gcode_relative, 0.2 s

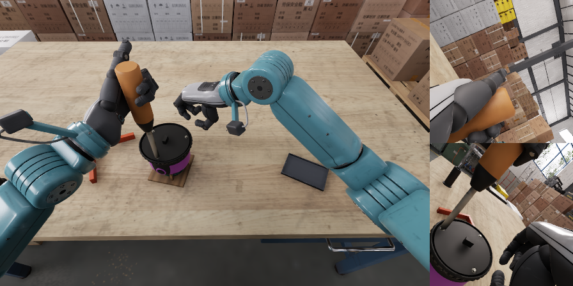R 549 53 148, 13 22 -97, 48 84 26, 4, tips 17 33 107, 18 61 108, 6 44 74. L 479 78 315, 18 -92 34, -98 -15 9, 0, tips 66 -96 78, 20 -28 80, 4 -26 67. Base. Head 0 50. Camera 186 0 501, 64 0 -77, 0 -100 0

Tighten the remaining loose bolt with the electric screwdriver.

T1 G91 G1 X0.0 Y0.0 Z0.0 A0.0 B0.0 C0.0 S3.6
T2 G91 G1 X0.0 Y-0.1 Z-0.5
